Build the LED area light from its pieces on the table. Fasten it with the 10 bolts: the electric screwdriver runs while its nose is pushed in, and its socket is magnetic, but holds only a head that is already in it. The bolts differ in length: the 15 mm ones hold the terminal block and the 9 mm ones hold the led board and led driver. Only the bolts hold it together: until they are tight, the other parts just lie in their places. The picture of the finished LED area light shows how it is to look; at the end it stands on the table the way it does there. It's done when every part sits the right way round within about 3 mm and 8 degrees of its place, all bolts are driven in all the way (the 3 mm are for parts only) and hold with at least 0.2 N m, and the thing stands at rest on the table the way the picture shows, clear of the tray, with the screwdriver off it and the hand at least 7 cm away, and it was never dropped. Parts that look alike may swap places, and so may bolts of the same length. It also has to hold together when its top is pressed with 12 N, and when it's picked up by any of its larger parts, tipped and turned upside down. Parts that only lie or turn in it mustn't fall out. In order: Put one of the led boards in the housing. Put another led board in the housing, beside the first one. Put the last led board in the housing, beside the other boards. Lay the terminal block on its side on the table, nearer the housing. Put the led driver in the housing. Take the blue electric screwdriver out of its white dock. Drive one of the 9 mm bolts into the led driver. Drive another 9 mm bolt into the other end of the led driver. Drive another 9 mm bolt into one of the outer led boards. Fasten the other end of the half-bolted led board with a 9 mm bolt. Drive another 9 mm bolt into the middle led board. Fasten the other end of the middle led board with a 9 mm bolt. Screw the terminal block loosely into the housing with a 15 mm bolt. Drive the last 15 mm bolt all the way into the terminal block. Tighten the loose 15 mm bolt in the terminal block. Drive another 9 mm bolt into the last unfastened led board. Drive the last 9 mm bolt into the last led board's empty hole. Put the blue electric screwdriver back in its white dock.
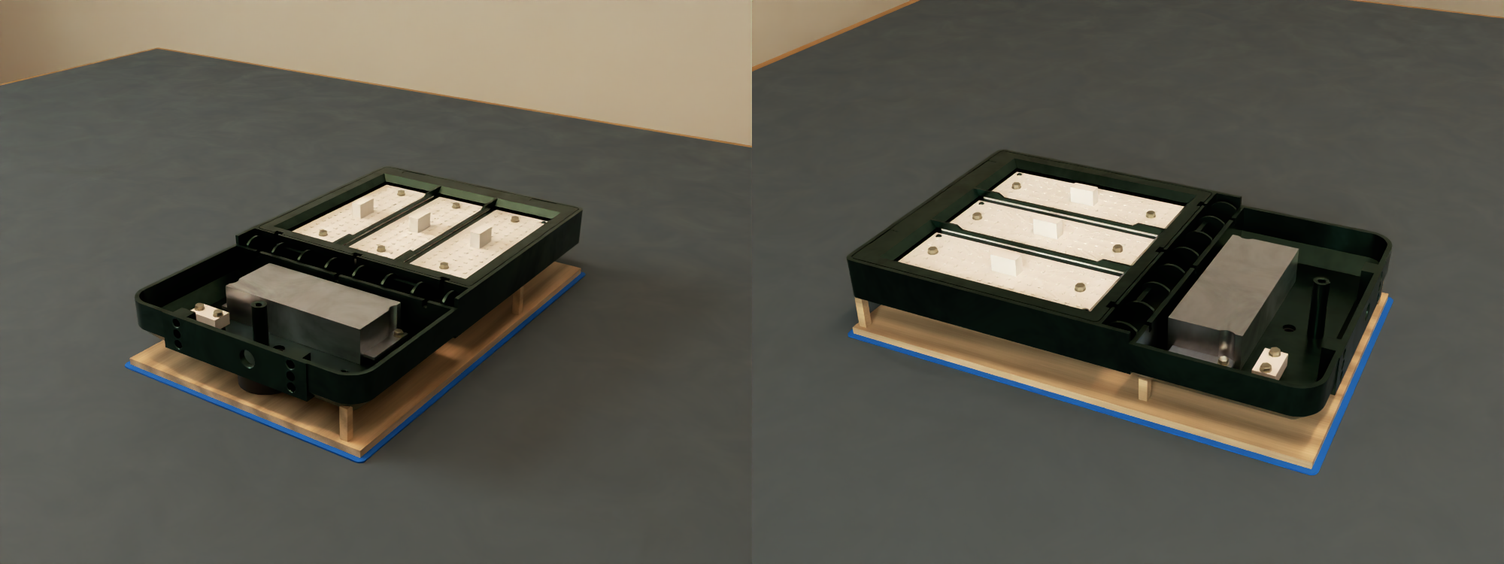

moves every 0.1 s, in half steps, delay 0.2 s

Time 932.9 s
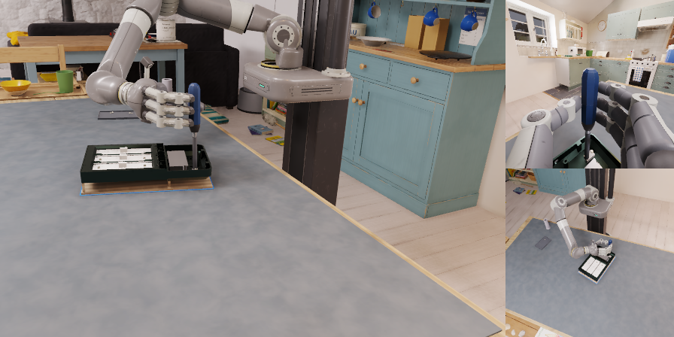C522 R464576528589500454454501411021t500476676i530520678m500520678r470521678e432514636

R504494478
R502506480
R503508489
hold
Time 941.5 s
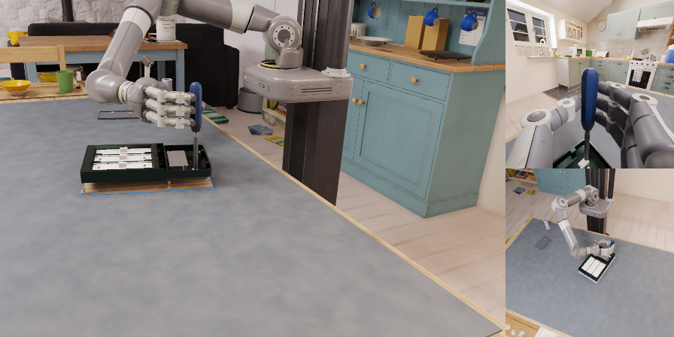C522 R465575523589500454454501411021t500475676i530520678m500520678r470520677e432515632

hold
R498506501
R498506501
hold
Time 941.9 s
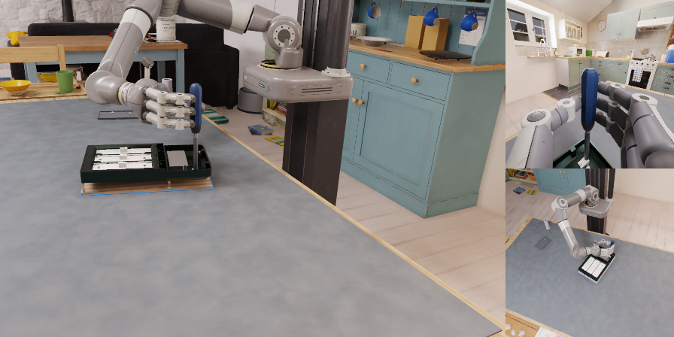C522 R465576523589500454454501411021t500475676i530520678m500520678r470520677e432515632

R500508500
hold
hold
R500508500
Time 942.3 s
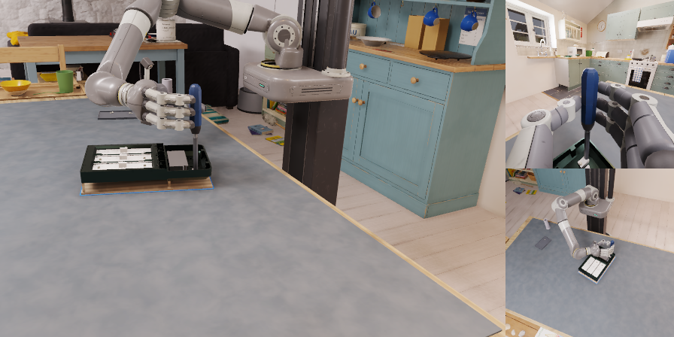C522 R465576523589500454454501411021t500475676i530520678m500520678r470520677e432516632

hold
R500508500
hold
R500508500
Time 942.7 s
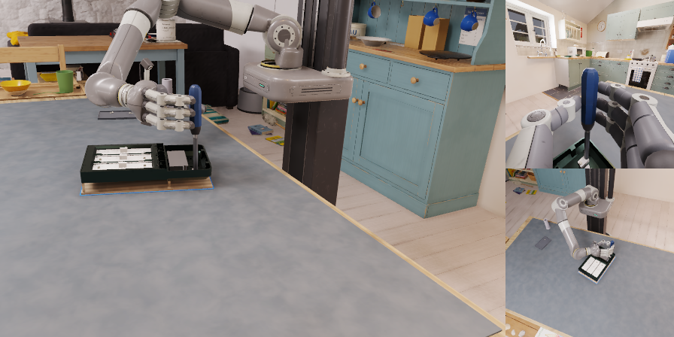C522 R465577523589500454454501411021t500475676i530520678m500520678r470520677e432516632

R500508500
R500508500
R500510500
hold
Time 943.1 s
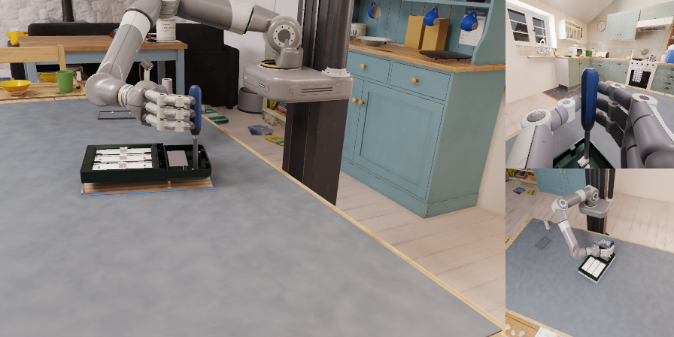C522 R465577523589500454454501411021t500475676i530520678m500520678r470520677e432516632

hold
hold
hold
R500510500
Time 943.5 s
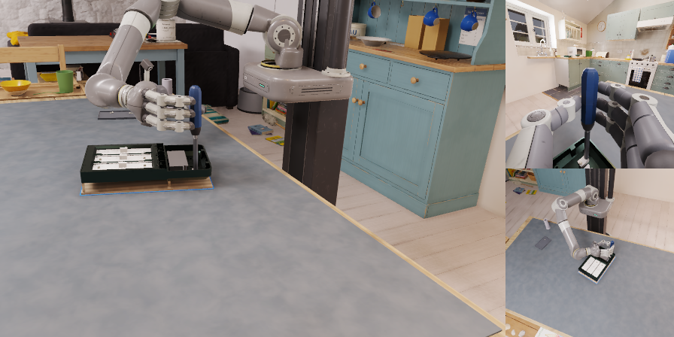C522 R465577523589500454454501411021t500475676i530520678m500520678r470520677e431517632

hold
hold
hold
hold
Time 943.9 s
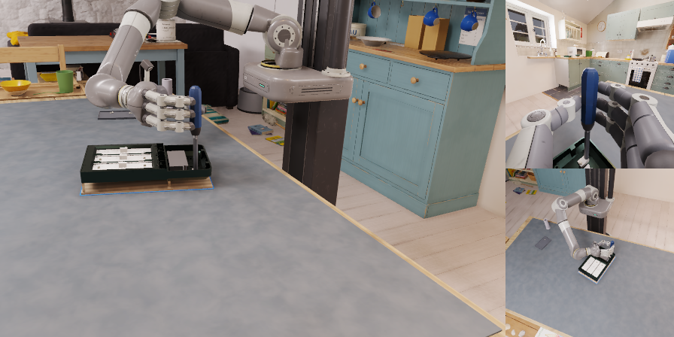C522 R465577523589500454454501411021t500475676i530520678m500520678r470520677e431517632

hold
hold
hold
R500510500
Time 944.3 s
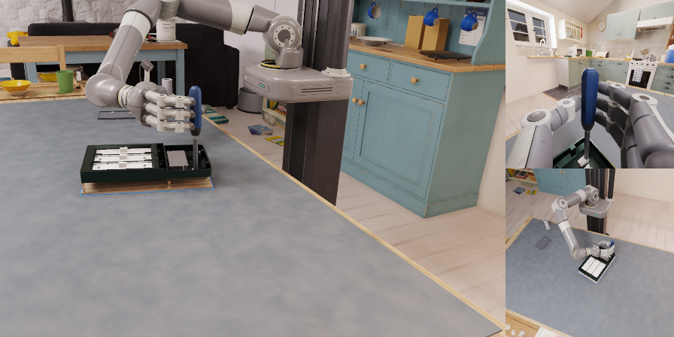C522 R465577523589500454454501411021t500475676i530520678m500520678r470520677e431517632

hold
hold
hold
Rm500487495
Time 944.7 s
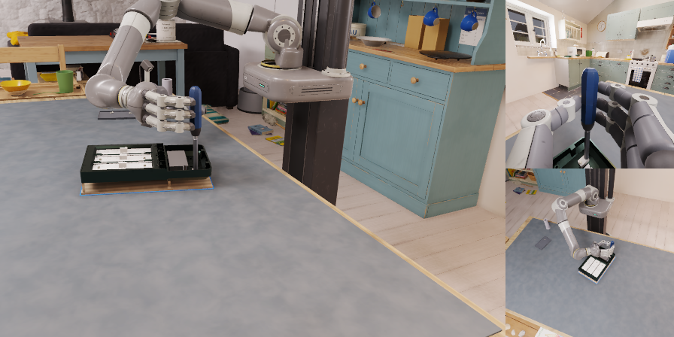C522 R465578523589500454454501411021t500475676i530520678m500520678r470520677e431517632

hold
hold
hold
Rt500517494i500488495m500484494e493516512
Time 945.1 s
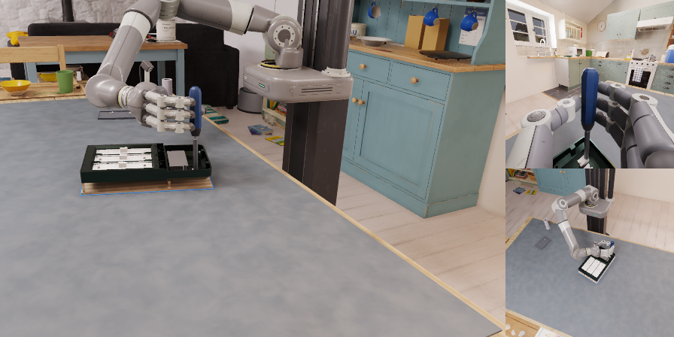C522 R465578523589500454454501411021t500477675i530521679m500521678r470522678e431517632

hold
Rt500519493m500486495
Ri500490497
hold
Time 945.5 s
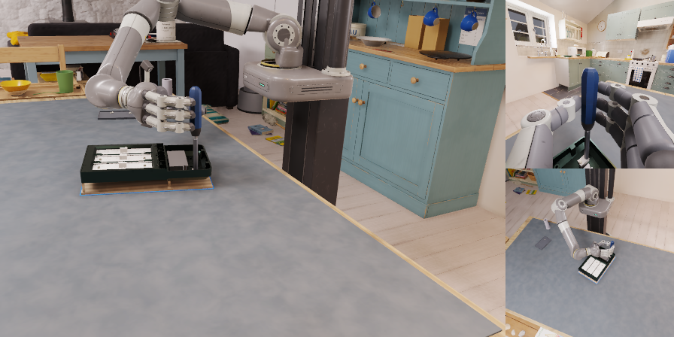C522 R465578523589500454454501411021t500475676i530519678m500520678r470520677e431519633

hold
hold
R501510502
hold
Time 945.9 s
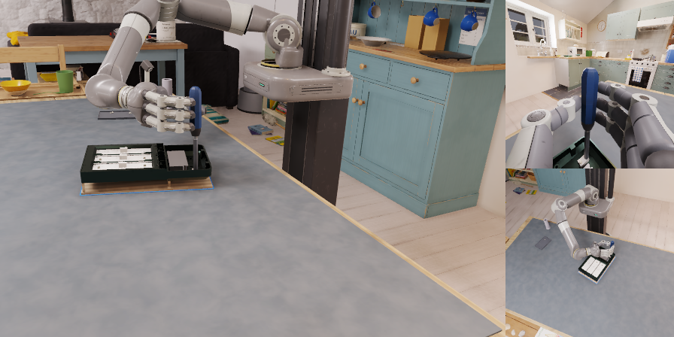C522 R465578523589500454454501411021t500475676i530520678m500520678r470520677e431519633

hold
hold
hold
hold
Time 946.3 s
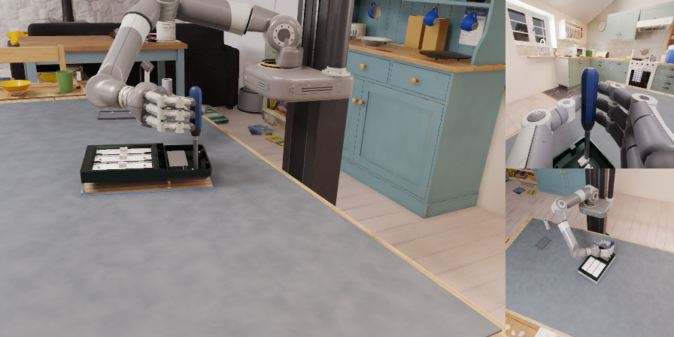C522 R465578523589500454454501411021t500475676i530519678m500520678r470520677e431519634

hold
hold
hold
hold
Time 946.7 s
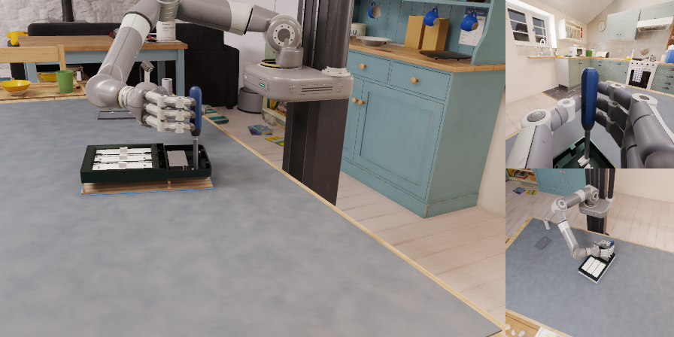C522 R465578523589500454454501411021t500475676i530519678m500520678r470520677e431519634

hold
hold
hold
hold
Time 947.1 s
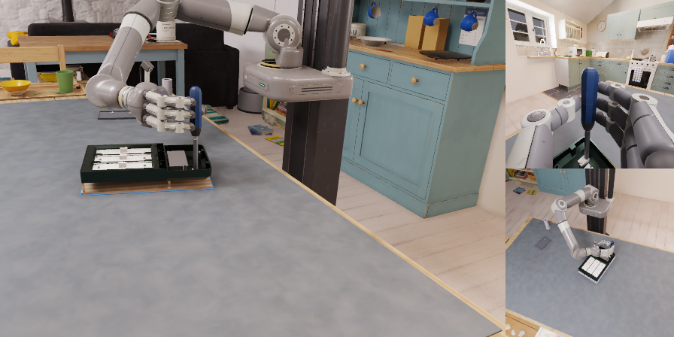C522 R465578523589500454454501411021t500475676i530519678m500520678r470520677e431519634

hold
hold
hold
hold
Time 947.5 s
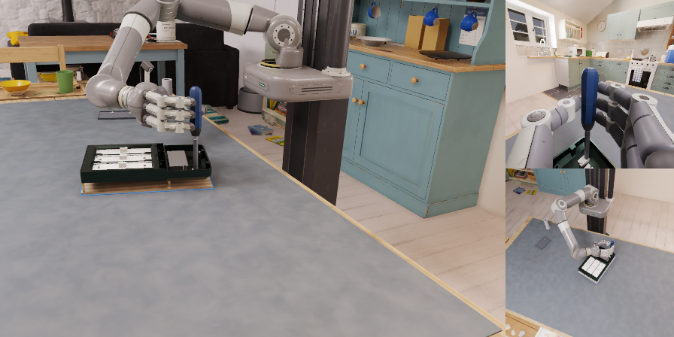C522 R465578523589500454454501411021t500475676i530519678m500520678r470520677e431519634

hold
hold
Rm500487495
hold
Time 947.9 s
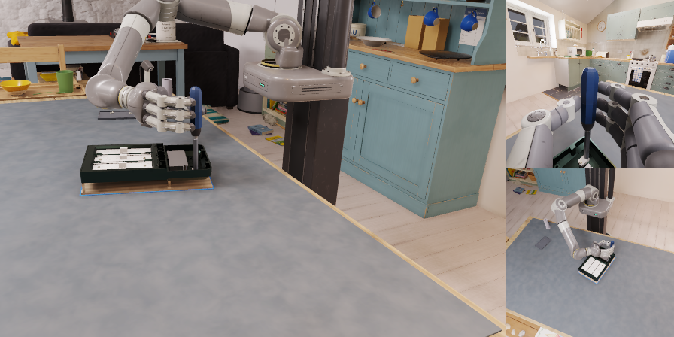C522 R465578523589500454454501411021t500475676i530519678m500520678r470520677e431519634

hold
hold
hold
R500506500
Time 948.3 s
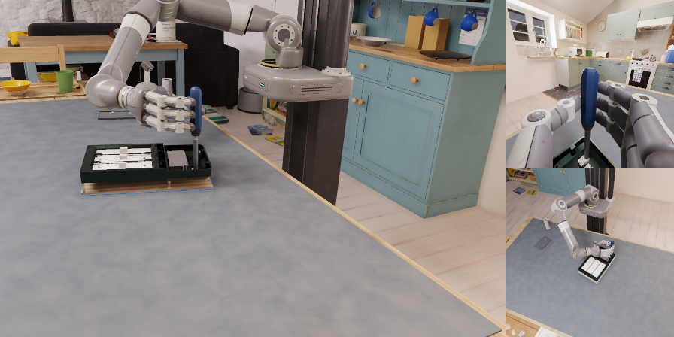C522 R465578523589500454454501411021t500475676i530519678m500520678r470520677e431519634

R502498499
R502486499
R504474499
R504466499
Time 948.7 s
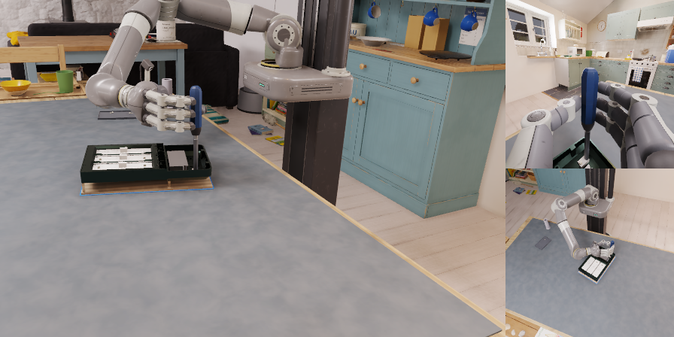C522 R465577523589501454454501411021t500475676i530519678m500520678r470520677e431517634

R500466500
R498476501
R500488500
hold
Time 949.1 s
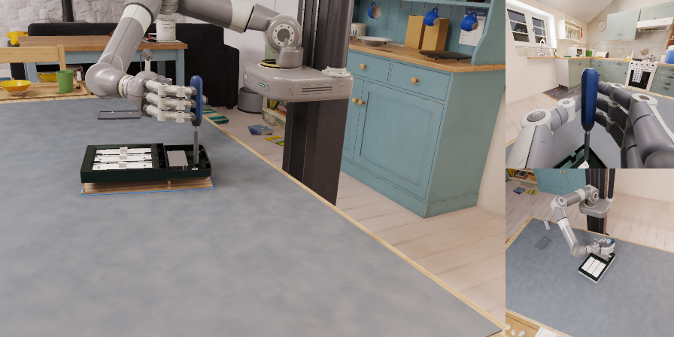C522 R465570523589501454454501411021t500475676i530519678m500520678r470520677e432513635

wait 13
Rt500520492
hold
hold
hold
Ri500490496
hold
Rr500490496
Rm500487496
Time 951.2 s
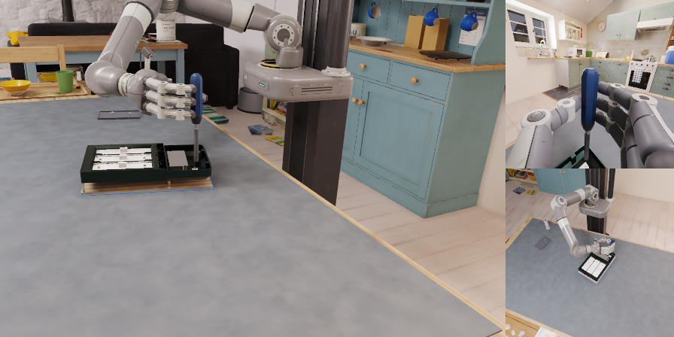C522 R466570523589500454454501411021t500475676i530519678m500520678r470520677e432513635

hold
Rr500490497
hold
hold
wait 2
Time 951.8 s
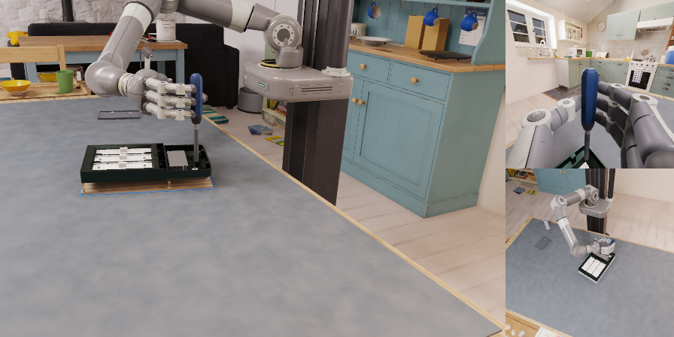C522 R466570523589500454454501411021t500475676i530519678m500520678r470520677e432513635

hold
hold
hold
hold
hold
hold
hold
hold
hold
hold
hold
hold
hold
hold
hold
hold
hold
hold
hold
hold
hold
hold
hold
hold
hold
hold
hold
hold
hold
Ri500491497
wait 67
Rt500521492
R498488501
R497466503
R495460518501508504500
R489472541505518509500
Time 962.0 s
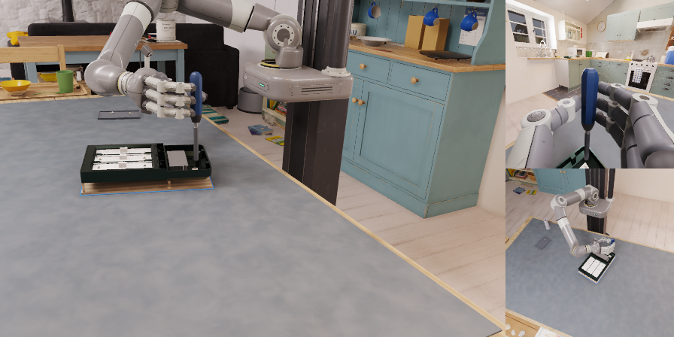C522 R465567523589500454454501411021t500476676i530520678m500520678r470520677e433511636

R480488558508526512500
R475500568512532513500
R473504571515534514500
R471504569515534514500
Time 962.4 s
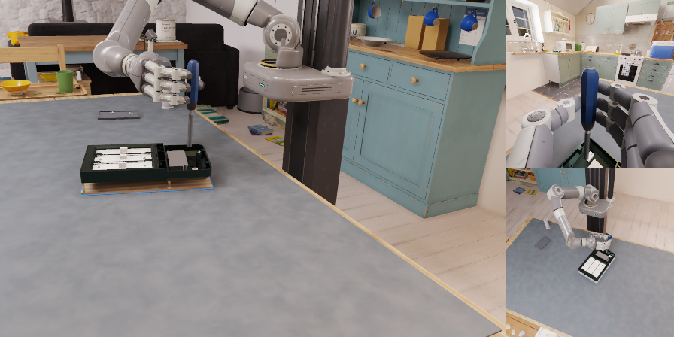C522 R461564534578511438438501422021t500476676i530520678m500520678r470520677e439495652

R468506568515534514500
R466508567516534512500
R463508564518534511500
R460512560517534509500
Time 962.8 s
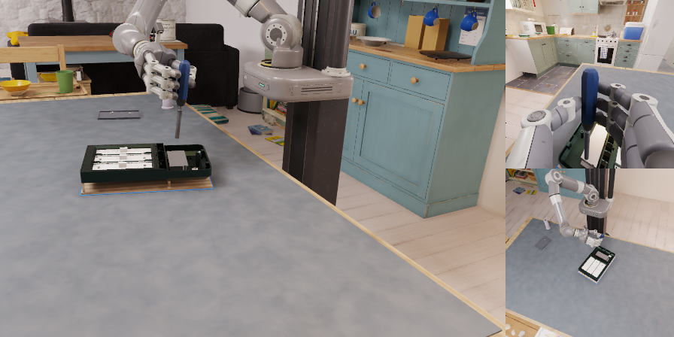C522 R453565550557526422419502442021t500476676i530520678m500520678r470520677e453478667

R457514559517534509500
R453518560519534507500
R449518559520534504500
R443518561520534504500
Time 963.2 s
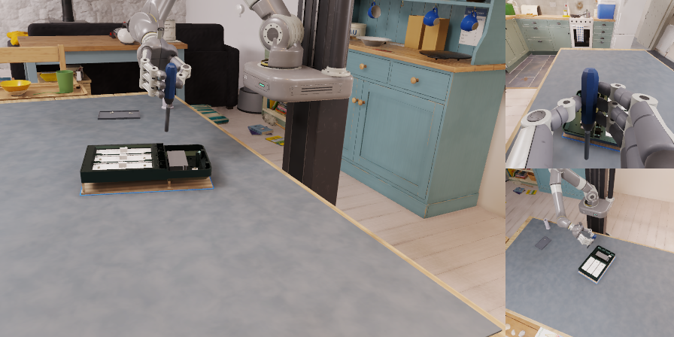C522 R443569564532541415406502466021t500476676i530519678m500520678r470520677e468466672

R440518562520534504500
R440520562520534502500
R435522562521534502500
R433522560521534500500
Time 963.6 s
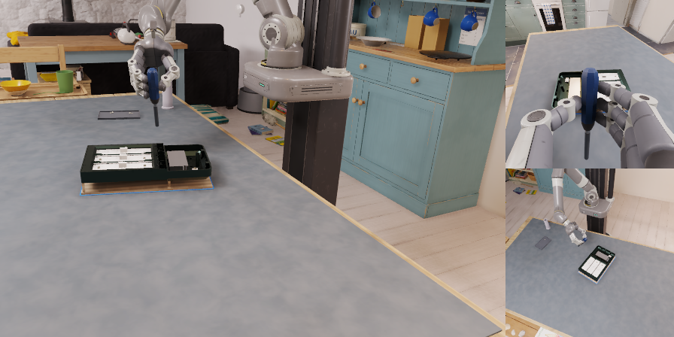C522 R429573578508554416400503492021t500476676i530519678m500520678r470520677e478459670

R433522560520534498500
R434524564520532498500
R434524566518532497500
R432524565517532495500
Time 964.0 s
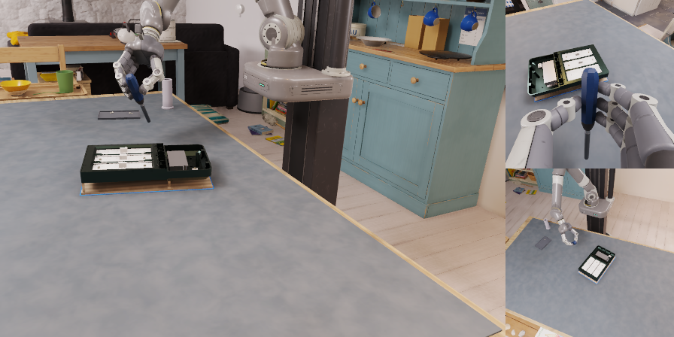C522 R414579592489567426402503518021t500476676i530519678m500520678r470520677e481456667

R432524565517530495500
R431522563517528495500
R432522567517528495500
R435522568515528493500
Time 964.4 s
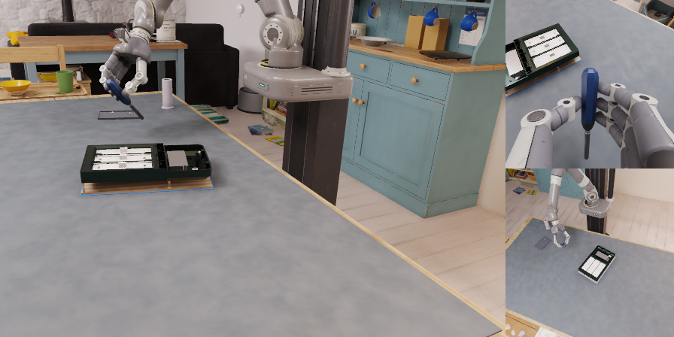C522 R399585607476576439409504541021t500476676i530519678m500520678r470520677e478457664

R436522570514528492500
R436522572514528492500
R436520572514526492500
R438520571514526492500
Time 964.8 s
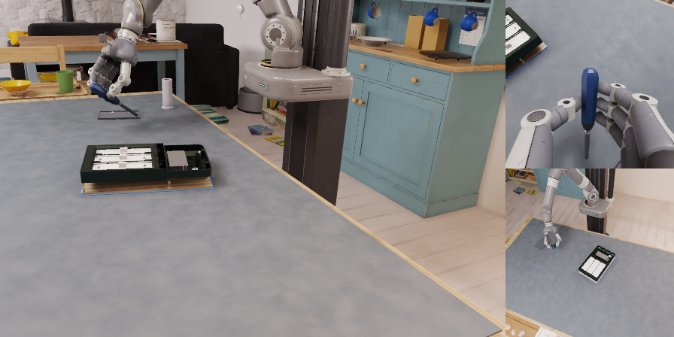C522 R384590623470583453420504560021t500476676i530519678m500520678r470520677e472460661

R438520571512526490500
R439522575512526490500
R440522577512524490500
R442522572510524491500
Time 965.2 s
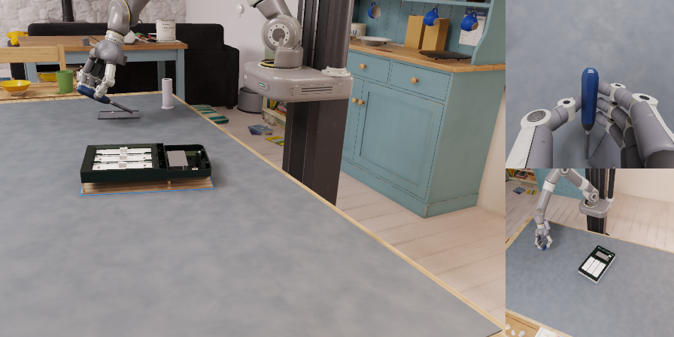C522 R371595639469589467433504575021t500476676i530519678m500520678r470520677e463465656

R451522565508522491500
R462518555506516494500
R475514541505512494500
R487510525503508497500
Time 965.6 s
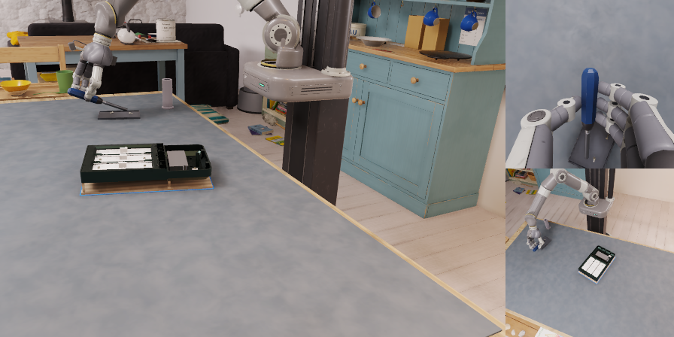C522 R360599654470593476446504584021t500476676i530519678m500520678r470520677e454473653

R495510510
R499512504
R501512504502502499500m500487495
R502512501
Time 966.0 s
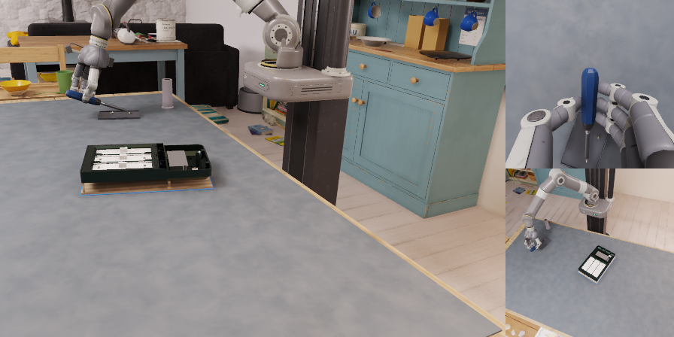C522 R358602657471593479449504586021t500476676i530519678m500520678r470520677e452476653

R502510499
hold
hold
hold
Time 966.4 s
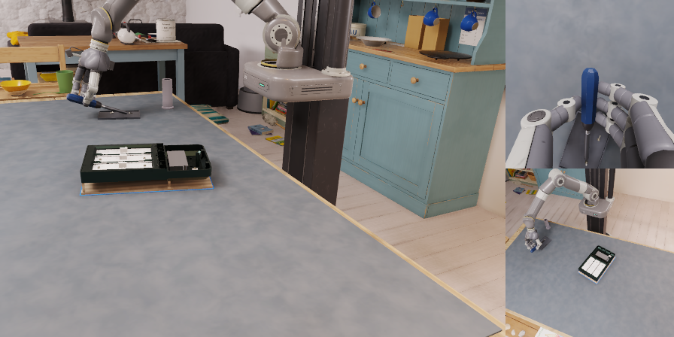C522 R358605658471594479450504587021t500476676i530520678m500520678r470520677e451477653

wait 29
Ri500492497
hold
hold
hold
R502498501
R506500505
R508502506
R512502507501500502500
R515502508
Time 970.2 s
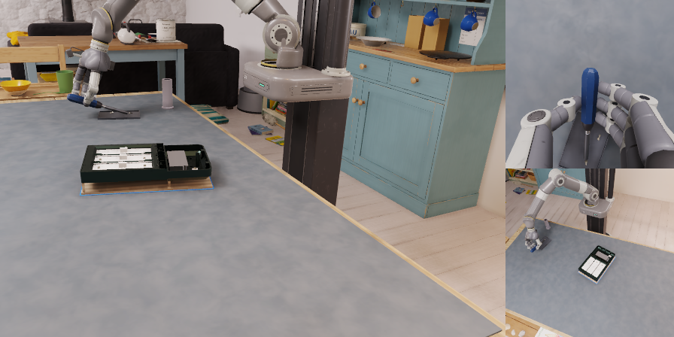C522 R359605658471594480450504586021t500476676i530520678m500520678r470520677e451477653

R517500509
R516498512
R517498509r500491497
R517498507
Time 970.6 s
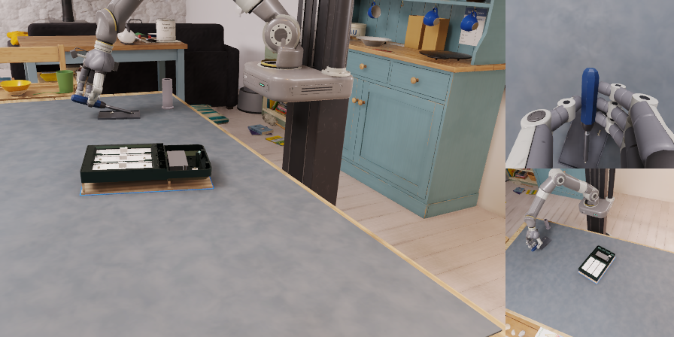C522 R362605660471594480450503587021t500476676i530520678m500520678r470520677e453475655

R512500507
R510500505
R508498506i500491497
R507498504
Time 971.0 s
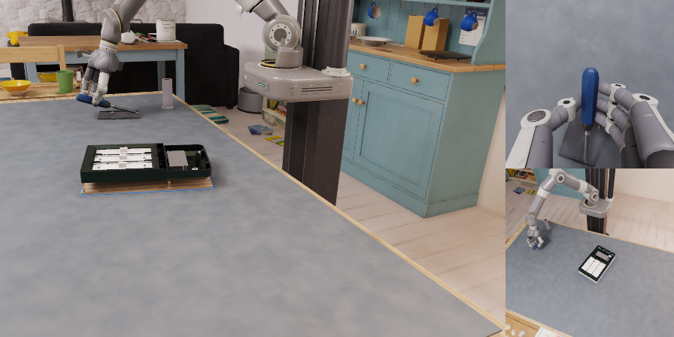C522 R365605662471594480450503586021t500476676i530520678m500520678r470520677e454474656

hold
hold
hold
hold
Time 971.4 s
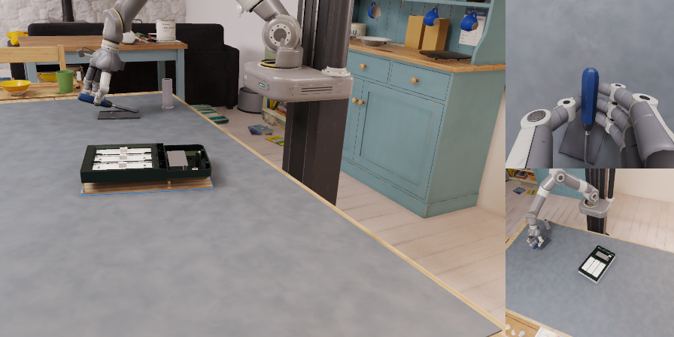C522 R366605662471593480450503586021t500476676i530520678m500520678r470520677e455473656

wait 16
Rt500521491
hold
hold
hold
hold
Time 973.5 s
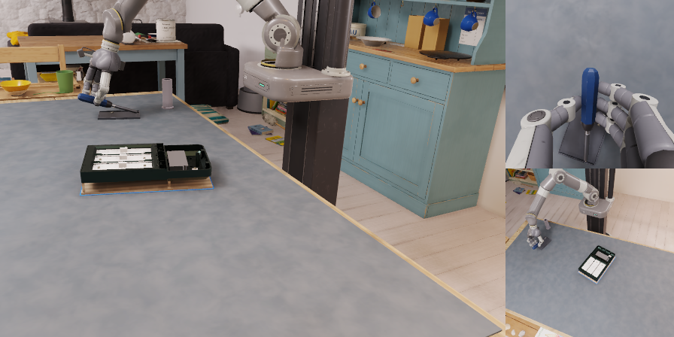C522 R366605662471593480450503586021t500476676i530520678m500520678r470520677e455473656

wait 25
Rt500520492
hold
hold
hold
hold
hold
hold
hold
hold
hold
hold
Ri500490497
hold
hold
hold
hold
hold
hold
R500494500
R494480494
R495472476498494499500
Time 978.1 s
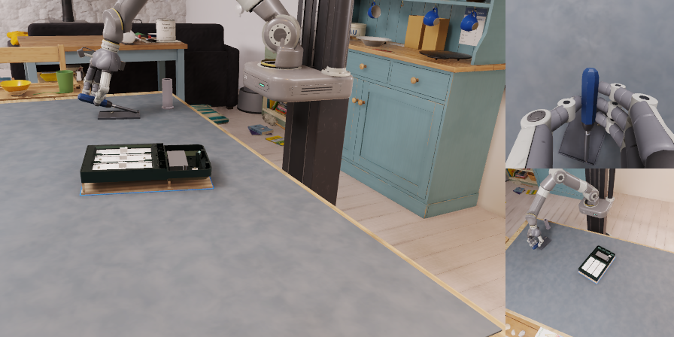C522 R366605662471593480450503586021t500476676i530520678m500520678r470520677e455473656

R510472451492484494500
R525474432489476493500
R535476422487472491500
R539476415483470491500
